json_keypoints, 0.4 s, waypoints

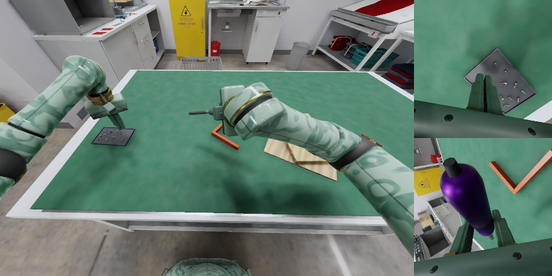R 552 -50 186, 79 12 -60, -60 -10 -80, 31. L 605 343 68, -1 0 -100, -49 87 1, 2. Base. Head 0 50. Camera 214 0 456, 65 0 -76, 0 -100 0
{"right": {"points": [457.7, -64.1, 258.6, 567.5, -47.6, 206.4, 537.2, -52.8, 165.9]}, "left": {"points": [606.5, 343.4, 188.2, 599.7, 352.6, 68.2, 610.3, 333.8, 68.1]}, "base": [0.0, 0.0, 0.000], "head": [0.001, 0.867]}

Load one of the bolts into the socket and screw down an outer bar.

{"right": {"points": [457.3, -64.2, 259.3, 558.1, -49.2, 195.1, 546.0, -51.3, 178.8]}, "left": {"points": [608.4, 304.2, 207.4, 600.0, 310.1, 87.4, 618.9, 303.4, 87.4]}, "base": [-0.1, 0.0, 0.000]}
